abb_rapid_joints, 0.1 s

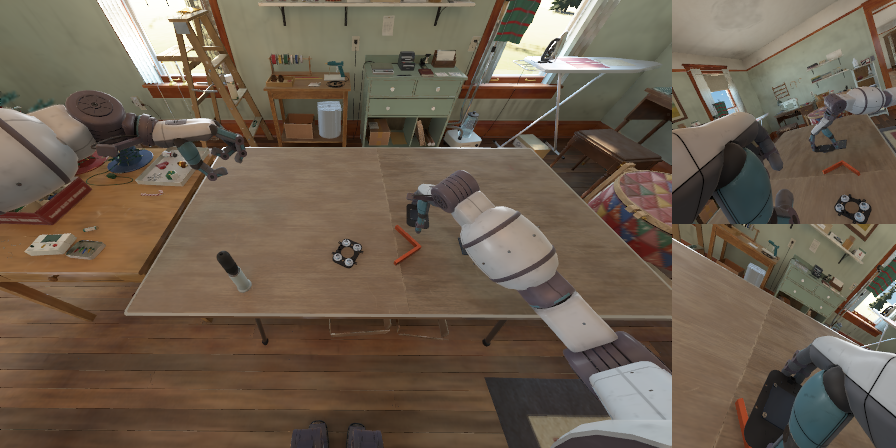R joints 40 42 -27 110 22 -80 45, 704 -297 896, 2 0 -100, 98 -20 2, 108, tips 22 -5 154, 34 123 155, 9 124 155. L joints 88 73 -74 103 141 -49 -54, 641 262 1144, 0 -50 -87, -42 78 -45, 16, tips 24 -32 133, 26 -84 135, 8 -54 93. Torso joints 523. Base. Head 0 50. Camera 161 0 1492, 64 0 -77, 0 -100 0
T_ROB_R: MoveAbsJ [39.6,41.5,-27.2,109.6,22.1,-79.9,44.8], vmax, fine, tool0;
T_ROB_R: g_MoveTo 108.5;
T_ROB_R: Set_thumb [21.7,-5.3,153.6];
T_ROB_R: Set_index [34.1,123.4,154.7];
T_ROB_R: Set_middle [8.9,123.8,154.6];
T_ROB_L: MoveAbsJ [87.9,72.6,-74.0,103.0,141.2,-48.9,-53.9], vmax, fine, tool0;
T_ROB_L: g_MoveTo 16.1;
T_ROB_L: Set_thumb [24.4,-32.5,133.1];
T_ROB_L: Set_index [25.7,-83.7,134.9];
T_ROB_L: Set_middle [8.4,-54.2,93.2];
Set_torso [522.7];
Set_base [0.0,0.0,0.0];
Set_head [0.0,50.1];

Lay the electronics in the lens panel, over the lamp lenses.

T_ROB_R: MoveAbsJ [40.4,37.1,-30.0,111.5,16.4,-85.1,49.5], vmax, fine, tool0;
T_ROB_R: g_MoveTo 93.5;
T_ROB_R: Set_thumb [22.1,4.0,155.2];
T_ROB_R: Set_index [33.2,119.1,155.7];
T_ROB_R: Set_middle [8.8,119.2,155.2];
T_ROB_L: MoveAbsJ [87.9,72.7,-73.9,103.0,141.3,-48.9,-54.0], vmax, fine, tool0;
T_ROB_L: g_MoveTo 16.5;
T_ROB_L: Set_thumb [24.4,-32.4,133.0];
T_ROB_L: Set_index [26.1,-83.3,135.4];
T_ROB_L: Set_middle [8.1,-54.2,92.5];
Set_base [0.1,-0.1,0.0];
Set_head [0.1,50.2];
